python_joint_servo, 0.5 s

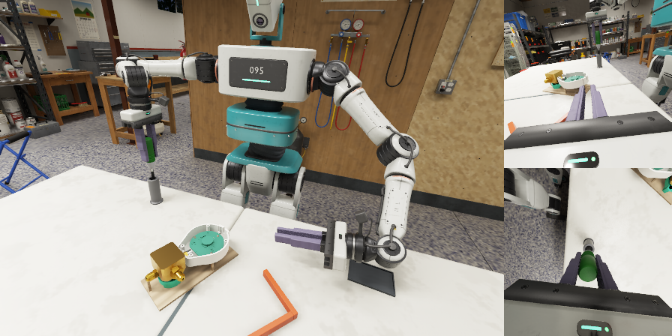R joints 83 74 -85 126 -93 90 -38, 356 -308 191, 0 1 -100, 100 2 0, 33. L joints 37 49 -64 57 -24 80 -120, 446 199 93, 1 -99 -15, -100 -2 0, 14. Torso joints 398. Base. Camera 933 280 540, -84 -30 -45, -36 93 4
right.servo_j([1.447, 1.286, -1.479, 2.203, -1.616, 1.568, -0.670])
right.gripper.move(0.033)
left.servo_j([0.643, 0.849, -1.111, 0.997, -0.424, 1.388, -2.093])
left.gripper.move(0.014)
torso.move(0.398)
base.move(0.000, 0.000, 0.000)

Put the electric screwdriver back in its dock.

right.servo_j([1.336, 1.270, -1.537, 2.176, -1.738, 1.452, -0.673])
right.gripper.move(0.000)
left.servo_j([0.647, 0.844, -1.112, 0.991, -0.425, 1.389, -2.091])
